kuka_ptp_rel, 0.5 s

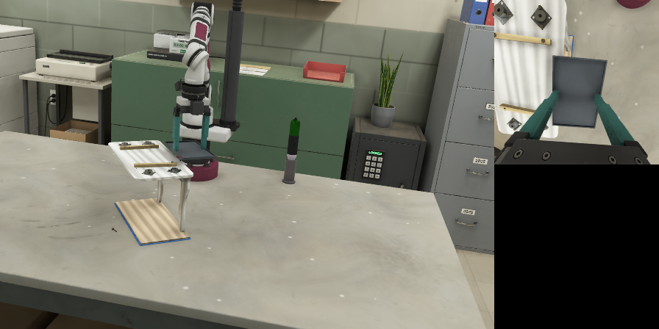R joints -13 19 97 -21 75 -46, 381 84 223, 0 -1 -100, -62 79 -1, 71. Camera 1778 473 669, -94 -15 -32, -19 98 9

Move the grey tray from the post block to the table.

PTP_REL {A1 -8.92, A2 1.48, A3 -2.61, A4 -0.51, A5 1.63, A6 9.73}
GRIP(80.0)
